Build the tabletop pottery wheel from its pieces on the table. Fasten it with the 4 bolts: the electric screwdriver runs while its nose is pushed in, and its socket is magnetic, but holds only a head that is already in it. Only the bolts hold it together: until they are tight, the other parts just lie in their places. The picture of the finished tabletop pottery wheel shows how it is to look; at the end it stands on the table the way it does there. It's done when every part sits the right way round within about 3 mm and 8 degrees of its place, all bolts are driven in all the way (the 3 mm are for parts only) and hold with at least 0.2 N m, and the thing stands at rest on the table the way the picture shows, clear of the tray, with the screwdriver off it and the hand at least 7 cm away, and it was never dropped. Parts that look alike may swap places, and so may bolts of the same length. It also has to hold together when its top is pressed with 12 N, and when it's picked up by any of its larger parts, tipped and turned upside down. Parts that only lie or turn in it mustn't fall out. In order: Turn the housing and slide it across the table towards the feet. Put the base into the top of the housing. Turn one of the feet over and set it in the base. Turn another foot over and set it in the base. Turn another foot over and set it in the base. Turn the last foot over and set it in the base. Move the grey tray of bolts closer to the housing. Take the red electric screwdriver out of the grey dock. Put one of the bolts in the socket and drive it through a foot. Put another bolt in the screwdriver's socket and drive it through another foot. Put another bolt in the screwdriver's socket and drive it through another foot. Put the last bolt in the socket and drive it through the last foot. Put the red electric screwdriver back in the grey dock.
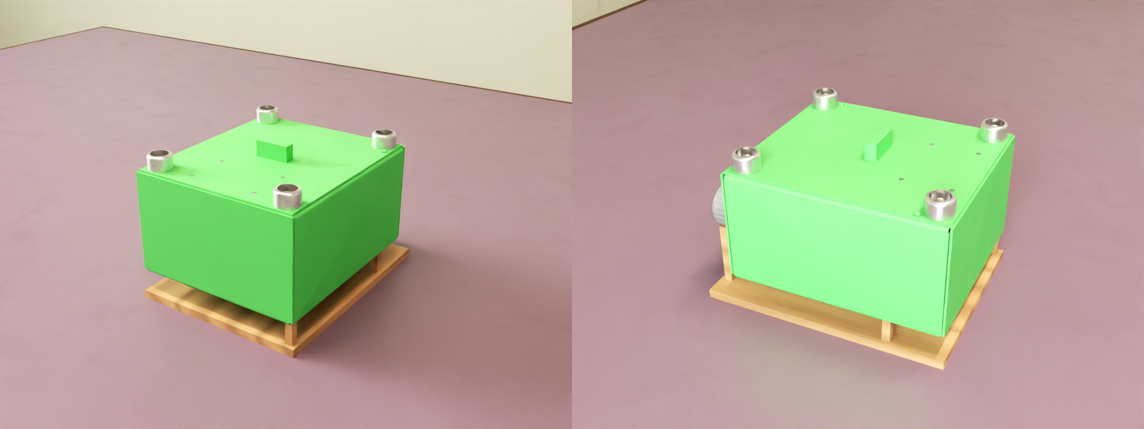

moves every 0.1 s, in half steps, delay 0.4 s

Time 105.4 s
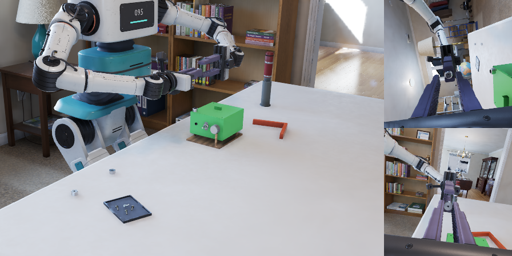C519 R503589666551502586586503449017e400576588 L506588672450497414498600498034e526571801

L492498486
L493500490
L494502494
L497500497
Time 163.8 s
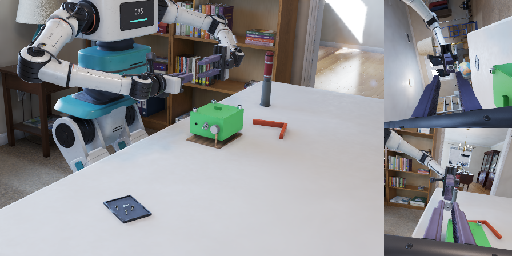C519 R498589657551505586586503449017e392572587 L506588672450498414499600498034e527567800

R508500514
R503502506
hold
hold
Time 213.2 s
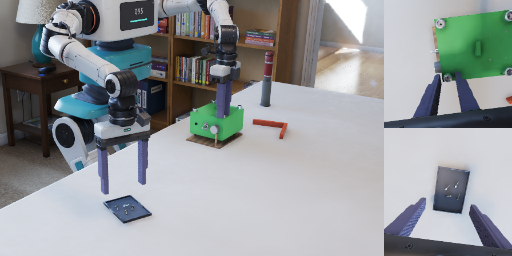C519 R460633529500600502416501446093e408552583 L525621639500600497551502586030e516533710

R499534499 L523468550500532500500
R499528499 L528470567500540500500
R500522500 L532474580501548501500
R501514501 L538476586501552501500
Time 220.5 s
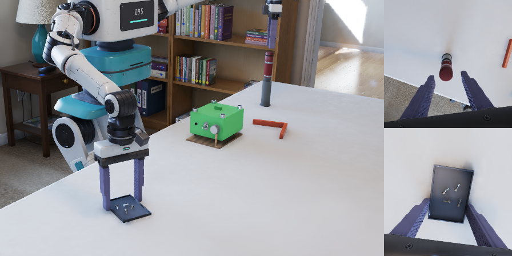C519 R459644531499600503416501446078e408557584 L585584762499600502499502400056e524530806

R521496583501492499500
R522494581500492500500
R521494583499492499500
R521492585500492497500
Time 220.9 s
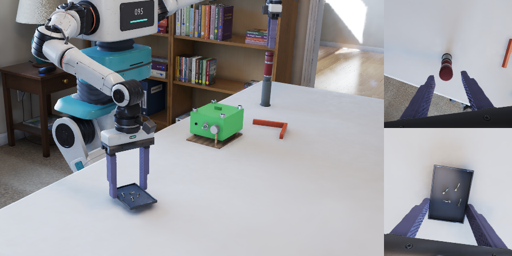C519 R463641543499600502418500443078e400553583 L585584762499600502499502400056e524530806

R519492584501492499500e497492500
R519490581501490499500
R521492583501490499500
R521494583500492500500
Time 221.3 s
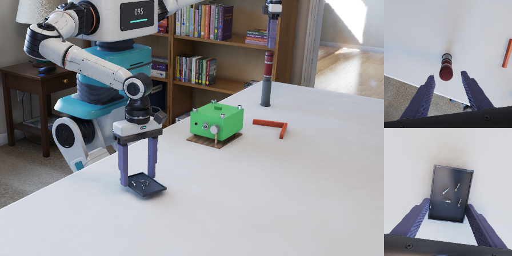C519 R467641562499600501422500438078e397553583 L585584762499600502499502400056e524530806

R523496585499492499500
R523496585499492499500e528498501
R522496584501492499500
R522494584501492499500
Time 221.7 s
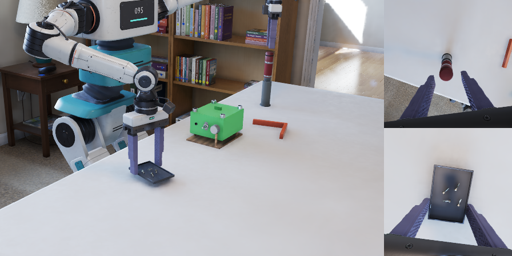C519 R471641581499600502426501433078e399552583 L585584762499600502499502400056e524529806

R519496584500492500500
R521496583499490499500e545500504
R518498580500492497500 Le499498496
R515498571501492499500
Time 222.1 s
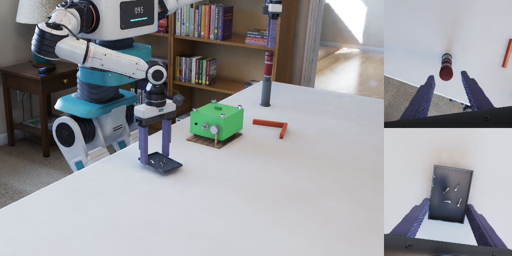C519 R476641597499600502430501429078e404552583 L585584762499600502499502400056e524529806

R513500557
R508508540500496500500
R507506521
R501506510
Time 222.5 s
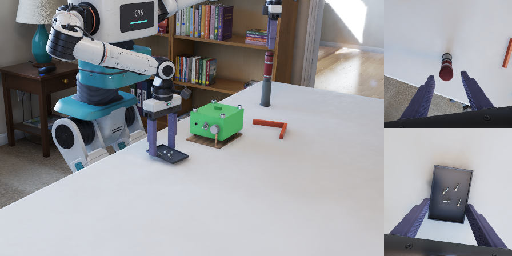C519 R480642616499600502434501425078e414553584 L585585763498600502499502400056e523529806

R497506506
hold
R498500504
hold
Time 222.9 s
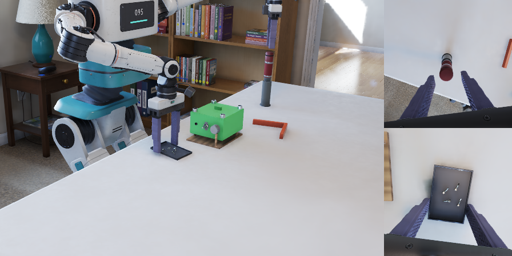C519 R482644625499600502436501423078e420555586 L585584762499600502499502400056e523529806

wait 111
R498504504501498501514
hold
hold
hold
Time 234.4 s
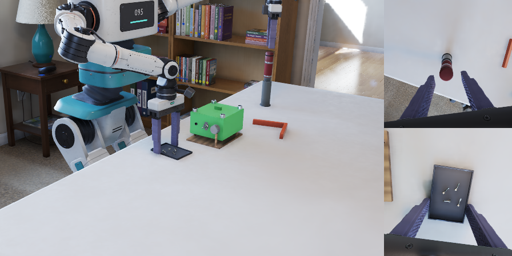C519 R482645625499600501436501423078e420555586 L584584762499600502499502400056e523529806

R499498499 L500504500
R500490497 L500512500
R500482497500494500500 L500524503
R501478499500484500500 L500536506
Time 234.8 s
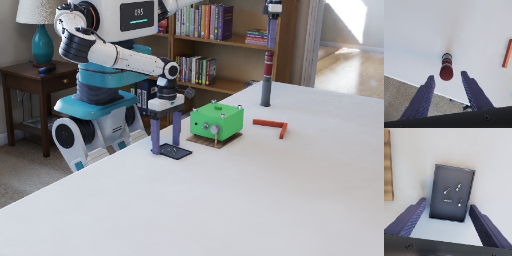C519 R482645626499600502437501422092e421555586 L584584763499600502499502400056e523529806

R503476497500470500500 L501546504
R503478492500452500500 L503556503
R506484489501434501460 L503562500
R507490487500422503460 L500564500
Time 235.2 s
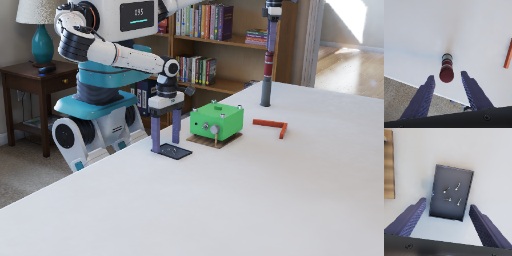C519 R482642625499600502442501419092e420554586 L584589763499600502499502400056e523531807

R509494489499416501460e507488502 L500560500
R507496490500412500500 L501554501
R509496489500412500460 L501546501
R509496489501412501460 L500536500
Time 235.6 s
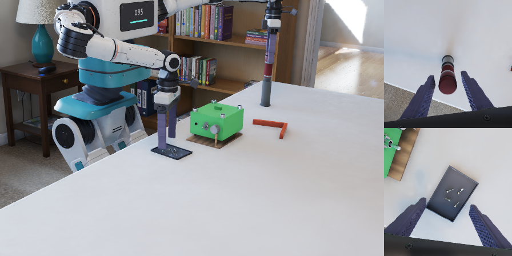C519 R483638624498600501478501403092e420552585 L585601763498600502499502400056e524534808

R510494488500412500460 L501524499
R512496486500412500500 L501516499
R510496488499412501500e507488502 L499508499
R509494489499412501500
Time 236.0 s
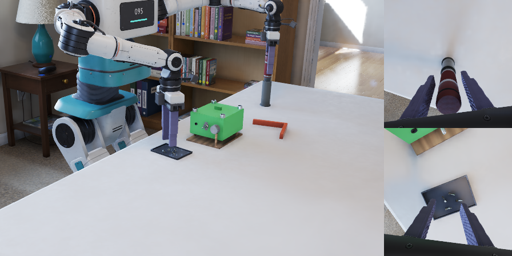C519 R484637622497600499543501410051e420550586 L585612763498600502499502400056e524537808

R510492490500412500500
R510494490500412500500
R512494489500412500500
R510494488500412500500
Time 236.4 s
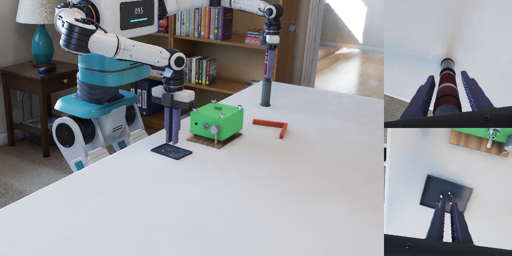C519 R485636618498600497590501457012e422549586 L585615763499600502499502400056e524538808

R509494489500418500500
R509496492500428500500
R507496493500444500500
R504498496499462501500
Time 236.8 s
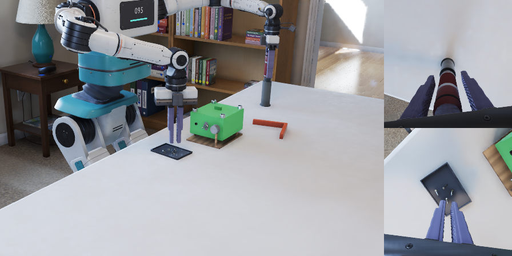C519 R487634615500600497597500524012e422548586 L585615763499600502499502400056e524537808

R503500497499478501500 L500500500500500500460
L501500501500500500460
L500500500500500500460
hold
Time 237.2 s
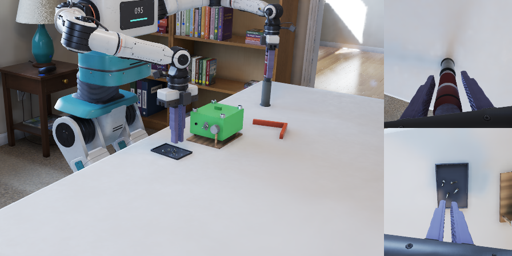C519 R489633613502600497572501569012e423548586 L585615763499600502499502400056e524537808

L500500500501500499460
L501500499500500500466
hold
hold
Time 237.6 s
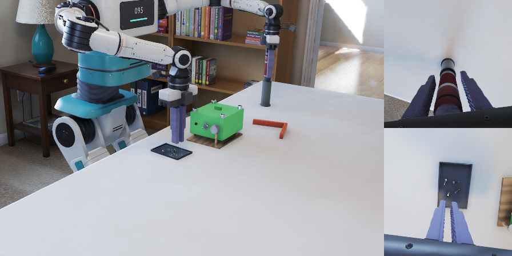C519 R489634612502600497570501572012e423548586 L585615763499600502499502400034e524537808

hold
hold
hold
hold
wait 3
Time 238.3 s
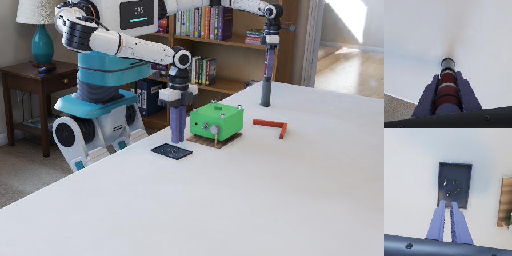C519 R489634612502600497570501572012e423548586 L585615763498600503499503400034e524537808

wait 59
R500502500500500500503 L500498500
R497506500501504499500 L500490500
R496514498503506500500 L500476500
R496524498501510501495 L499458501
R496530501500512500500 L499444501
R496530501501510499500 L501432499
R494528500501506499500 L501428499
R499522499500504500500 L499428499
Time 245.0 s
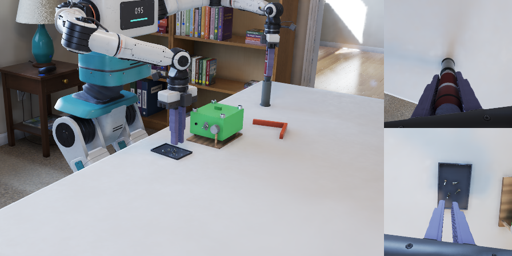C519 R489635612502600498571500570015e422549586 L585613763499600502499502400034e524537808

R499516499 L497432500
R500510500 L500438500
R500508500 L501450499
L503464497e502480490
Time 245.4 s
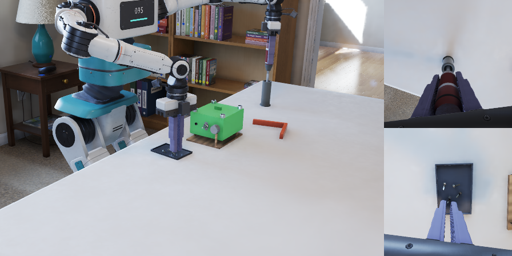C519 R488642613502600499576500565010e422552586 L585599763499600502499502400034e524534808

R500502500 L501478499
L501488499
hold
hold
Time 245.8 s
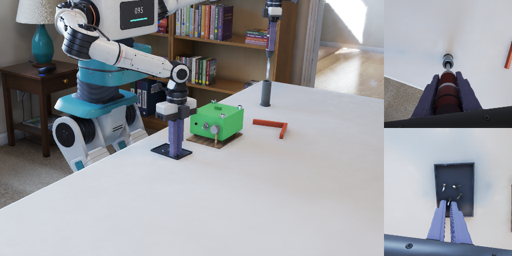C519 R488644612501600498577500564010e423553587 L585586763499600502499502400034e524530807

R499500501500500500490
hold
R500500500
hold
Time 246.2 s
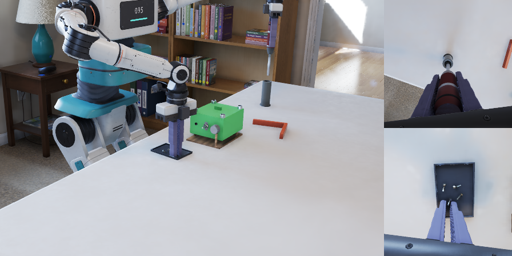C519 R488645612501600498577500564010e423553587 L585583763499600502499502400034e524528806

hold
hold
hold
hold
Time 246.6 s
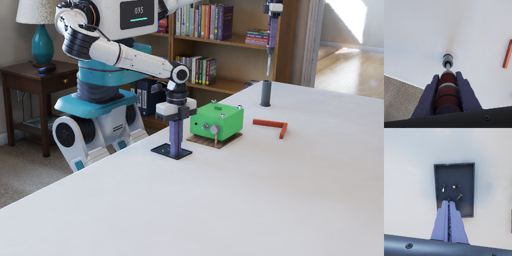C519 R488645612501600498577500564002e423553587 L585583763499600502499502400034e524528806

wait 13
R500496500 L496498496500502500500
R500488500 L489496486500504500500
R501478501501500499500 L477494470500508500500
R503466503503502497500 L466492452500512500500
R505456509506510494500 L458490441500514500500
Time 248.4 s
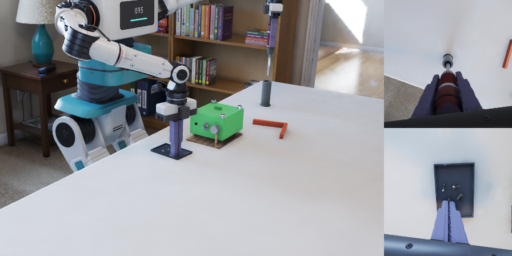C519 R488645613501600498577500564002e423553587 L585583763499600502499502400034e524528806

R507452519513518490500 L451490431500516500500
R511452526522528485500 L445490425500518500500
R515454533532540478500 L443486419499520501500e509476469
R516456540539546474500e431502488 L443484417500520503500
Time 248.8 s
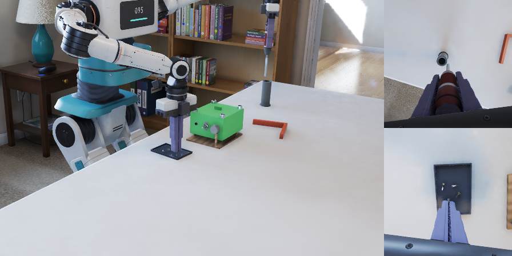C519 R488640613502600499577499563002e422551586 L581583757499600503493502400034e524528805

R519456546543548476500 L444484415500520500500
R519456549549548479500 L444488415500520500500
R516458548554548482500 L444492418499518501500e515476452
R517456547557544484500 L443494419499518501500
